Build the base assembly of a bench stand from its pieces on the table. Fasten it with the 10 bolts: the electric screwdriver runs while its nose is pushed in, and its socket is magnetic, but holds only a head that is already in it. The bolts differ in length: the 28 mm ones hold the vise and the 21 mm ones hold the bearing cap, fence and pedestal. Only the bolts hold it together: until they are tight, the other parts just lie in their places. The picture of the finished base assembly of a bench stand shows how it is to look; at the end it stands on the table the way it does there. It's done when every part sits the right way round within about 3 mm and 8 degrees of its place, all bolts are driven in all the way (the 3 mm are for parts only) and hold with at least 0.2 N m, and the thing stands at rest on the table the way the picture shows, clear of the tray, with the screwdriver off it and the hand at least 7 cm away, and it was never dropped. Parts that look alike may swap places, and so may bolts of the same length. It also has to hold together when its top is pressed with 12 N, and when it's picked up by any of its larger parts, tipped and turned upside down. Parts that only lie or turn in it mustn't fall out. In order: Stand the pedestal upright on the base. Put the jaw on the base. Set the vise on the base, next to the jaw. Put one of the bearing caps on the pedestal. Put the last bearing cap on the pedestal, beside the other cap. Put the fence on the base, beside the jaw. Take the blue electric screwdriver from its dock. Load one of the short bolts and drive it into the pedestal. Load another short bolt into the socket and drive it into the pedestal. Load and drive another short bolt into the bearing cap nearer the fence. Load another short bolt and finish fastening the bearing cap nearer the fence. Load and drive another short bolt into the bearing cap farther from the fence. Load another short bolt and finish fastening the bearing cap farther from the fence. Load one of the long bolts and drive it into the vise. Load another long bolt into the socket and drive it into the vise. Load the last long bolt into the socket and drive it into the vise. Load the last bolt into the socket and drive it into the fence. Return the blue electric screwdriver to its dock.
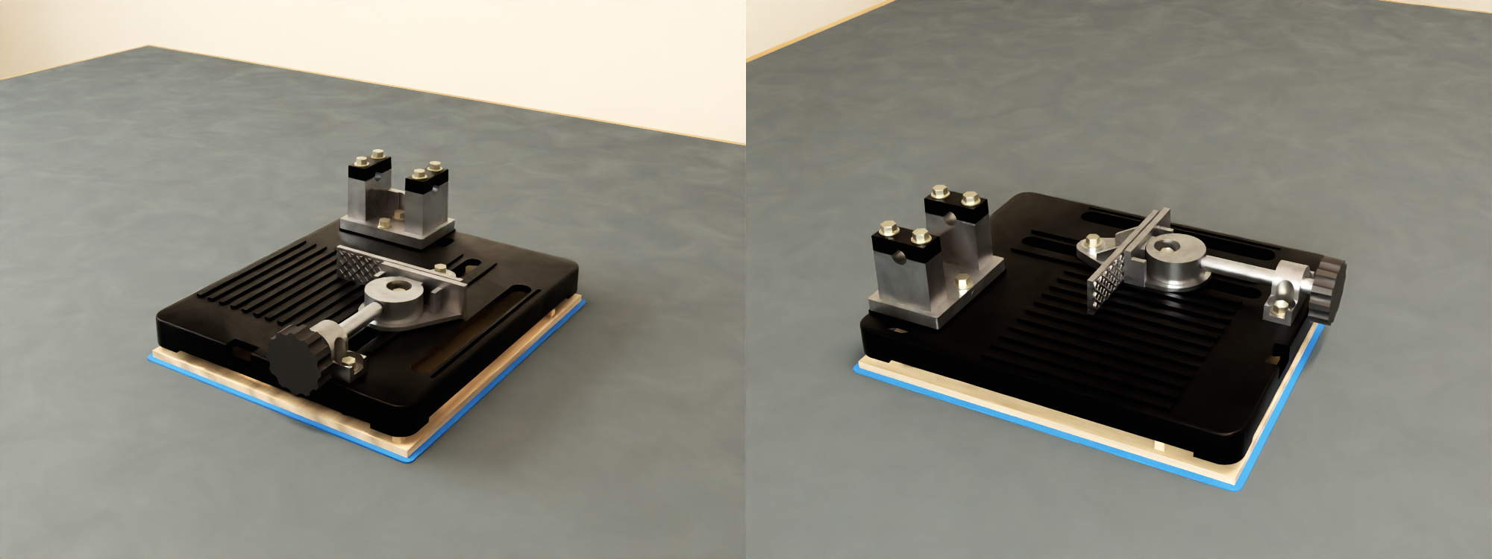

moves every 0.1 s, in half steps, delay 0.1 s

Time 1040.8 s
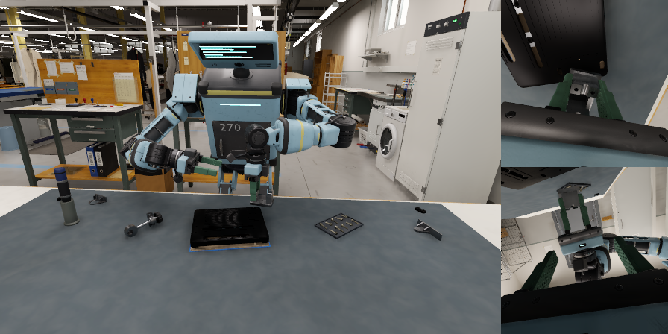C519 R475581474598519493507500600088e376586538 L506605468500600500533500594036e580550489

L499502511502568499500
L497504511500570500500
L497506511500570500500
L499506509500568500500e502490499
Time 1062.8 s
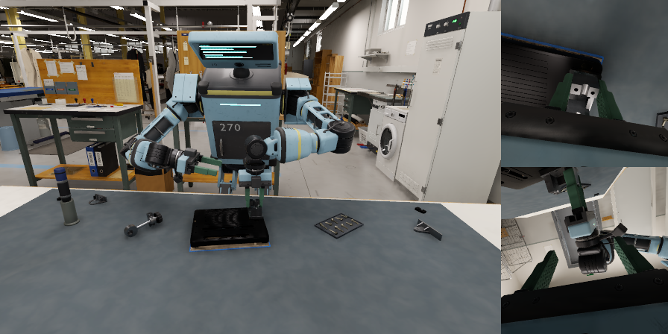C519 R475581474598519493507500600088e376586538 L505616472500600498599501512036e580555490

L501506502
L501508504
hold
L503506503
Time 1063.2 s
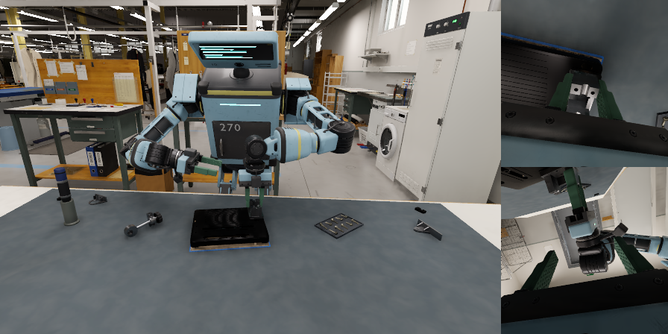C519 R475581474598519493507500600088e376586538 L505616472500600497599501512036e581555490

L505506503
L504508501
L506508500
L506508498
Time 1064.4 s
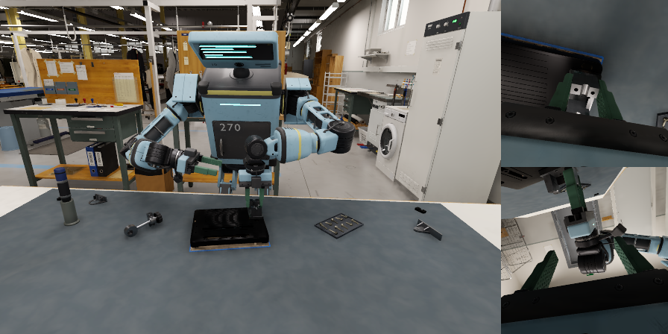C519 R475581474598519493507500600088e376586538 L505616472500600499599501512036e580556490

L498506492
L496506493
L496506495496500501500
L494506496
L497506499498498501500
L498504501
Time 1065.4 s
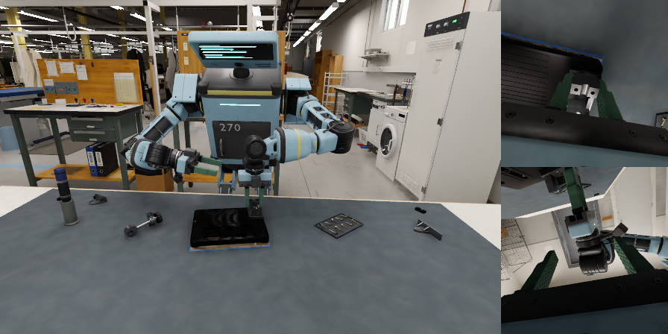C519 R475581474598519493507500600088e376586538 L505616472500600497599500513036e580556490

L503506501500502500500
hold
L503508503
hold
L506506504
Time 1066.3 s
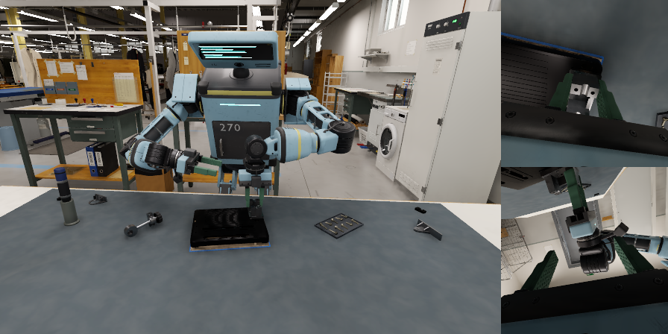C519 R475581474598519493507500600088e376586538 L506616472499600496599501512036e581555490

L509508503
L504508501500500500500
L502508499497498499500
L499506498
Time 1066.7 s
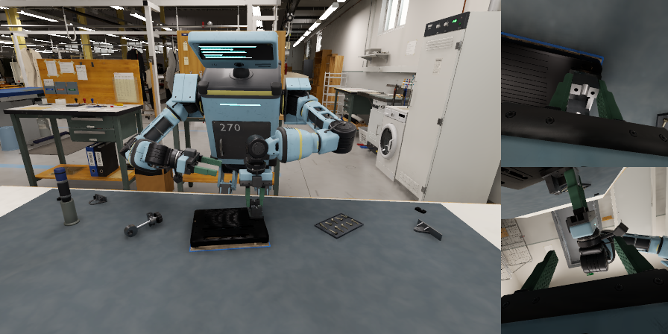C519 R475581474598519493507500600088e376586538 L506616472498600496599502512036e582556491

L499502498500498500500
L497502499
L497504499
hold
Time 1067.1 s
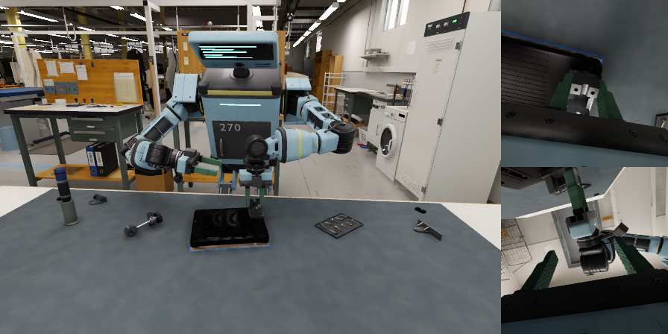C519 R475581474598519493507500600088e376586538 L506616472499600496599502513036e581556491

L500506500
L501506497
hold
L503506495
hold
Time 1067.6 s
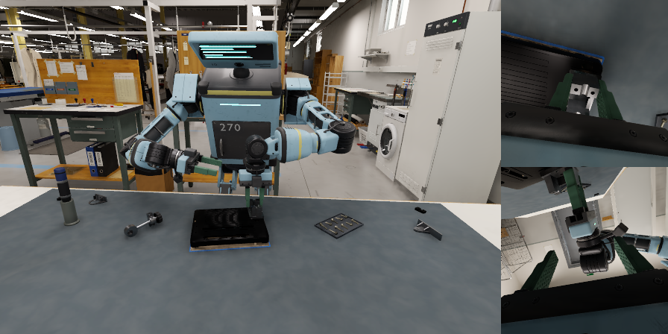C519 R475581474598519493507500600088e376586538 L506616472499600496599502513036e581556491

L504506492
L505506490
L505506488
L504506486
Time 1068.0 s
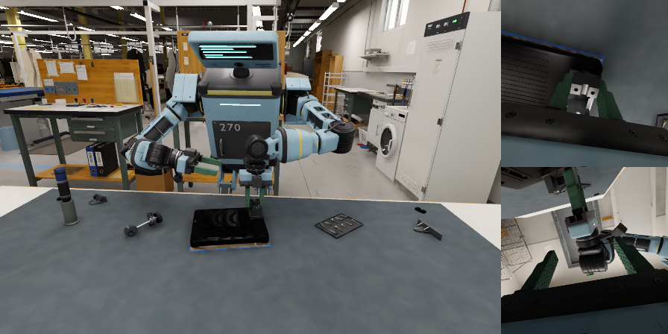C519 R475581474598519493507500600088e376586538 L506616472498600497599502513036e581556491

hold
L501506491
L501506496498500501500
L501506497499500503500
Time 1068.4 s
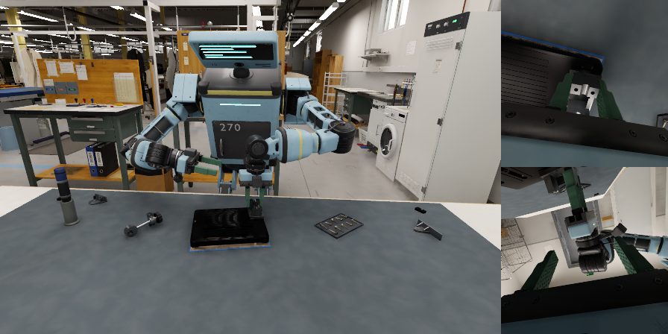C519 R475581475598519493507500600088e376586538 L506616472498600497599502513036e581556491

L500504500
L501500502
L501498502
L501500502
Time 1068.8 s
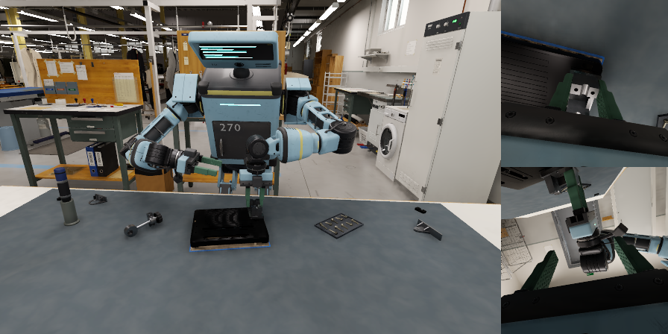C519 R475581474598519493507500600088e376586538 L506616472497600497599503512036e582556491

L501504502
L501506502
L501508502
hold
L500508500
L498508501
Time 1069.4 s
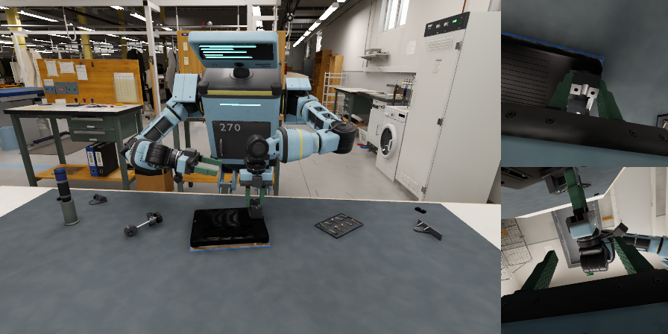C519 R475581474598519493507500600088e376586538 L506616472497600497599503513036e582556491

L498506501
L496506499
L494506500
hold
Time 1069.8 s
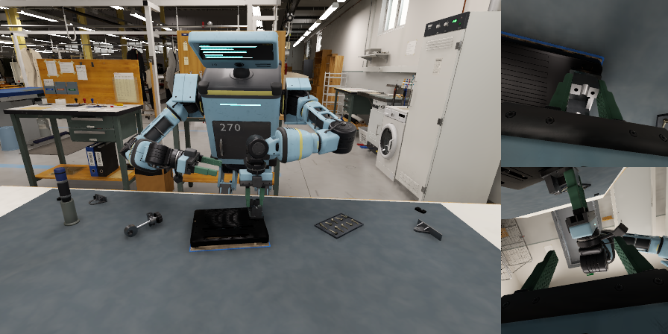C519 R475581474598519493507500600088e376586538 L506616472498600497599503513036e581556491

L492506502
hold
L490506503499502503500
L489506504
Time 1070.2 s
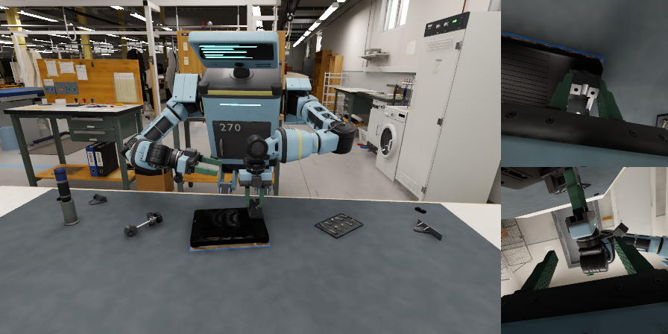C519 R475581474598519493507500600088e376586538 L505616472498600497599502513036e581556491

L487506506
L488504508
L492502507
L494498506
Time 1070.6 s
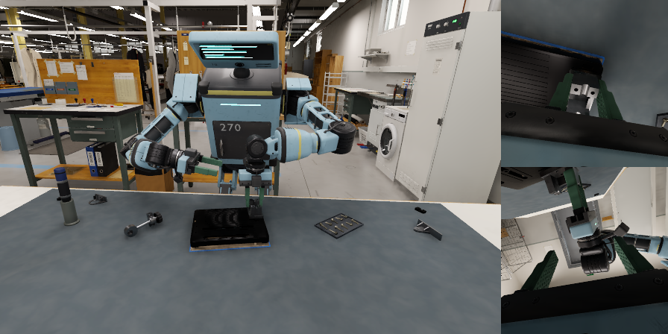C519 R475581474598519493507500600088e376586538 L505616472498600495599502513036e581556491

L497498505503500503500
L501502502
L505504496500498500500
L504506499
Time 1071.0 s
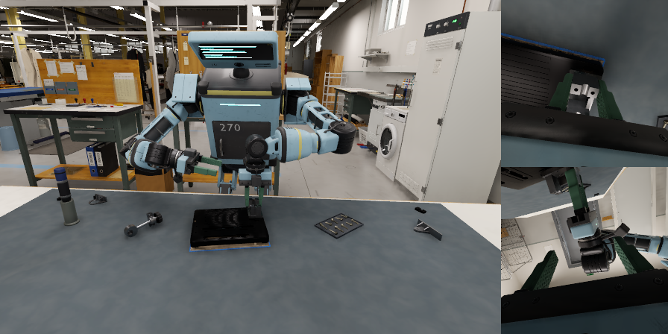C519 R475581474598519493507500600088e375586538 L505615472497600497599503513036e582556491

L504508499
hold
L503506501
hold
L503508501
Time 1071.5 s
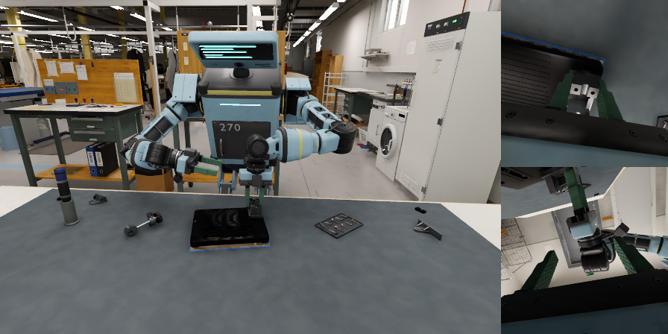C519 R475581474598519493507500600088e376586538 L505615472496600496599504513036e582556491

hold
L503508503
L504506505
L506508504
L508508504
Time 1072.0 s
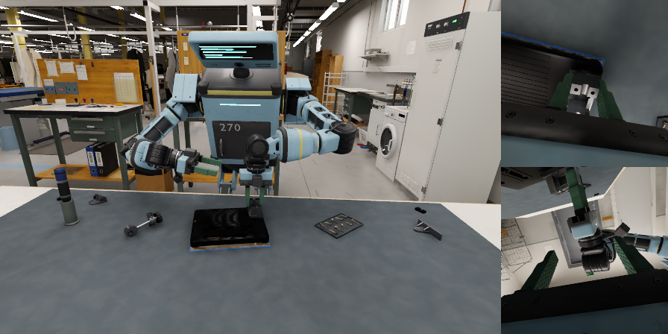C519 R475581474598519493507500600088e376586538 L505615473496600496599504513036e582556491

hold
L506506500
L506506498
L505508496
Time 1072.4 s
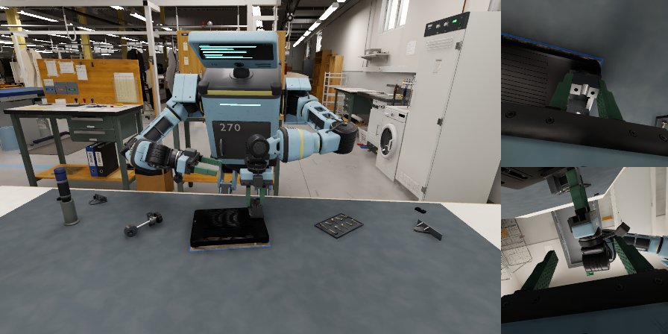C519 R475581474598519493507500600088e376586538 L506616473496600496599504513036e583556491

L501508496
L501508496
L500506494500504500500
L499506496
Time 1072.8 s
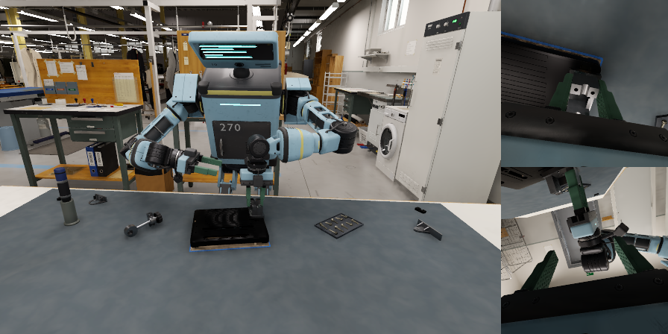C519 R475581474598519493507500600088e376586538 L506615472497600496599504513036e583556491

L497506499500500500500
L498506501499494498500
L498506501499492498500
L499506503500498500500
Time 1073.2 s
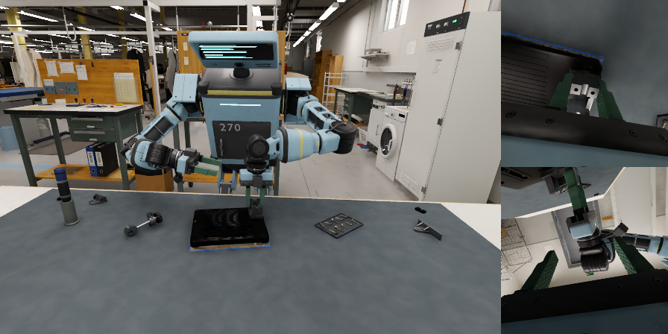C519 R475581474598519493507500600088e376586538 L506616472497600496599503514036e582556491

L499506504501506502500
L499506504501508502500
L501508504501502502500
L502508506500494500500
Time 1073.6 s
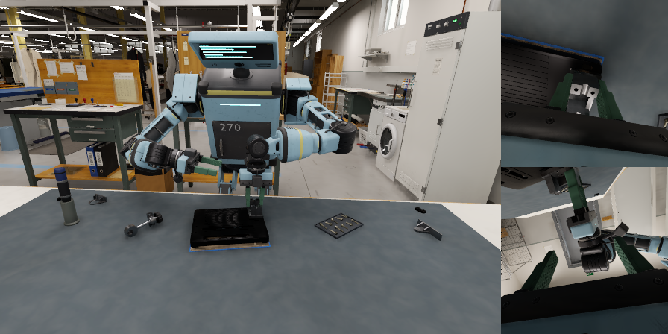C519 R475581474598519493507500600088e376586538 L506616472497600496599503511036e582556491

L502506506502492499500
hold
L503508503502504499500
L503508503500508500500
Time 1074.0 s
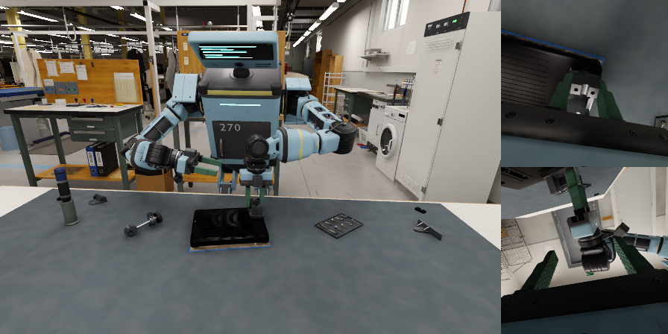C519 R475581474598519493507500600088e376586538 L506616472497600496599504514036e582556491

hold
L504506505502502499500
L505508503
L505508503502500499500
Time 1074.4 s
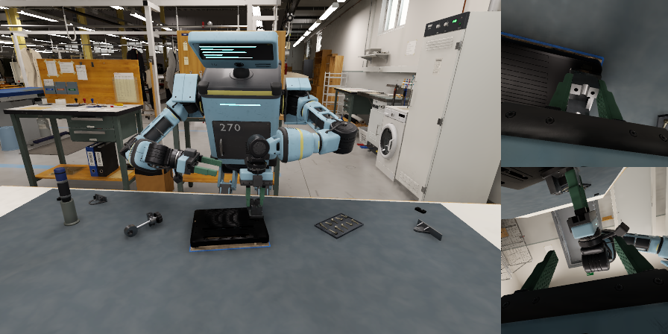C519 R475581474598519493507500600088e376586538 L506616472496600496599504512036e583556491

L503508503501496497500
L503508501501494497500
hold
L502506499501504497500
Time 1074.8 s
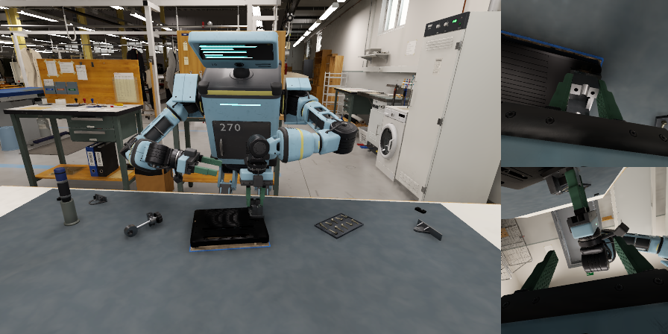C519 R475581474598519493507500600088e376586538 L506616472496600496599504514036e583556491

L499508498500508500500
L499508498500504500500
L498506501500496500500
L498506501499492498500
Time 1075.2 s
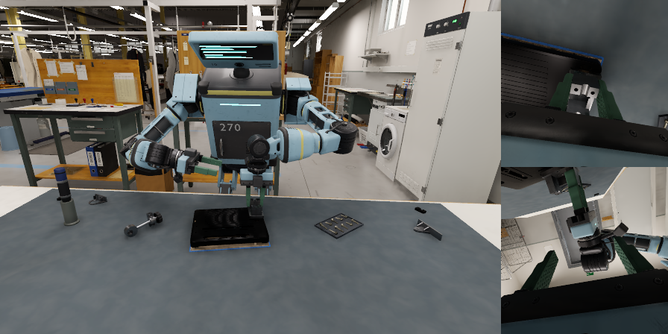C519 R475581474598519493507500600088e376586538 L506616472496600496599504512036e583556491

L497506503
L499506504500502500500
L501506502501506502500
hold
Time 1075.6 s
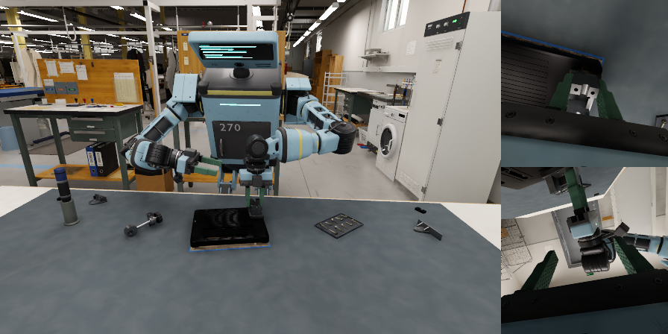C519 R475581474598519493507500600088e376586538 L506616472497600496599503513036e582556491

hold
L500508500
L500508500500498500500
L503508501
L503506503
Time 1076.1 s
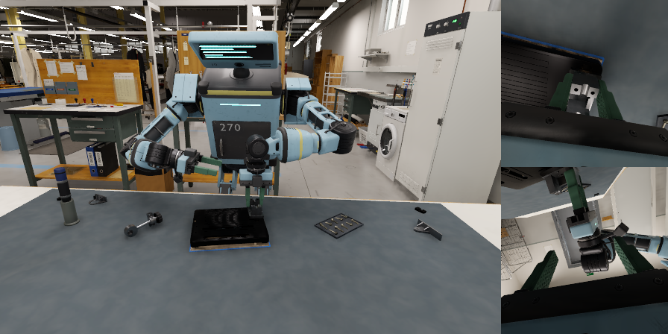C519 R475581474598519493507500600088e376586538 L506616472497600496599503513036e582556491

L504506505500496500500
L505506503500494500500
L507508502502494499500
L505508503502500499500
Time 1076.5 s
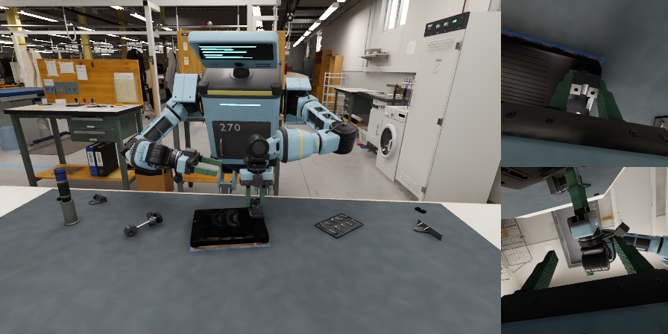C519 R475581474598519493507500600088e376586538 L506616472497600496599504516036e583556491

L504508501502506499500
L506508498502508499500
L506508498501502497500
L502508499501496497500
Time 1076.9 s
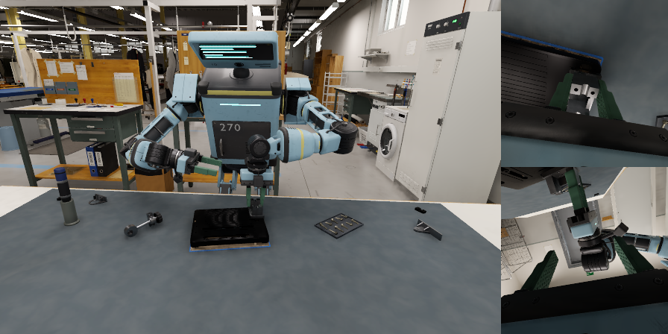C519 R475581474598519493507500600088e376586538 L506616472496600496599504513036e583556491

L499506498501494497500
L499508496500494500500
L497508497500500500500
L497506499499506498500
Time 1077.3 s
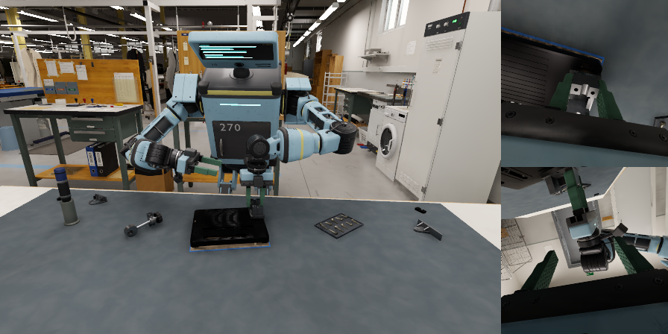C519 R475581474598519493507500600088e376586538 L506616472496600496599504516036e583556491

L496506501500506500500
L496506501501502502500
L496506501501496502500
L497506503500492500500
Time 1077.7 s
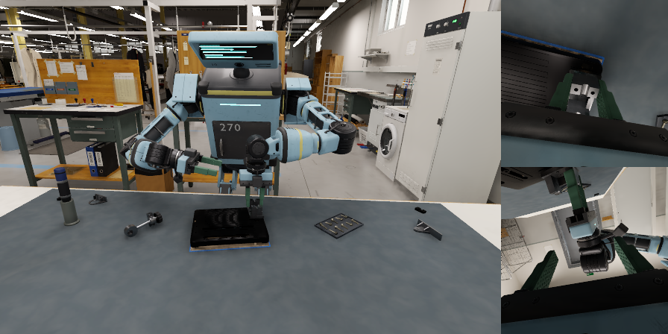C519 R475581474598519493507500600088e376586538 L506616472497600497599503514036e582556491

L499506504
L499506504501498502500
hold
hold
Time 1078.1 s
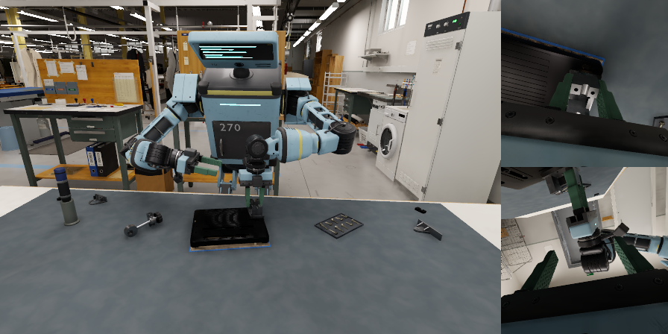C519 R475581474598519493507500600088e376586538 L505616472498600496599503517036e582556491

hold
Le499550515
hold
hold
hold
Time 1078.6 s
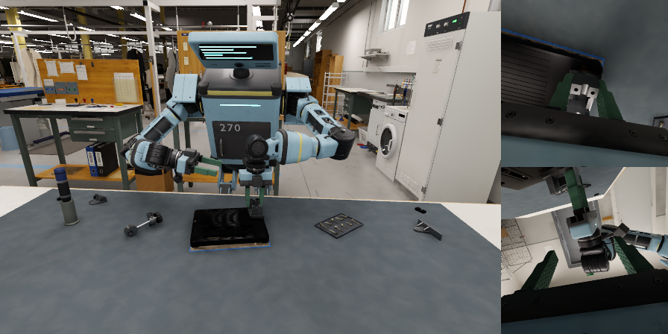C519 R475581474598519493507500600088e375587538 L505616472498600496599503516036e581562493

hold
L499502503500502500500
L499496503500504500500
L499494503
hold
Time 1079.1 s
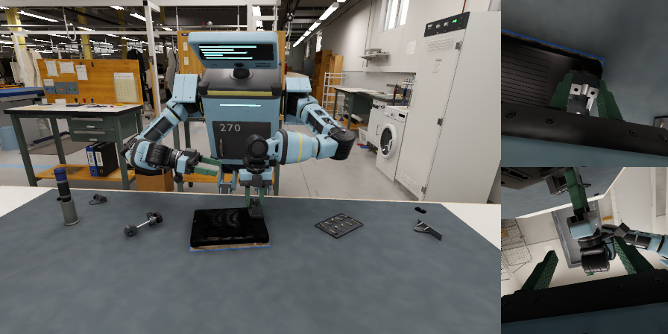C519 R475581474598519493507500600088e375587538 L505615472498600496599503515036e581562493

hold
hold
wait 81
L501500497500502500500
L503502495501506497500
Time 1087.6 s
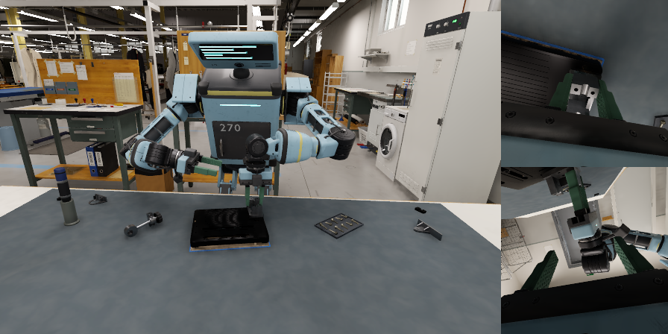C519 R475581474598519493507500600088e375587538 L505615472497600496599503515036e581562493

L503504495
L501504497
L501504497499500498500
hold
